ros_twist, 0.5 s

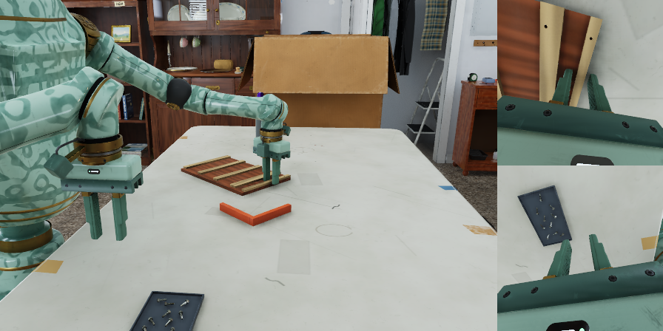R 368 -302 152, 0 0 -100, -100 1 0, 30. L 580 344 21, 0 0 -100, 75 -66 0, 26. Base. Camera 666 -904 458, -12 95 -30, 99 12 -1

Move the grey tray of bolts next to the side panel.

right_twist: {linear: {x: 0.000, y: 0.000, z: 0.000}, angular: {x: 0.00, y: 0.00, z: 0.00}}
right_gripper: {position: 0.030}
left_twist: {linear: {x: 0.000, y: -0.002, z: 0.004}, angular: {x: 0.00, y: 0.00, z: 0.00}}
left_gripper: {position: 0.026}
cmd_vel: {linear: {x: 0.000, y: 0.000}, angular: {z: 0.000}}
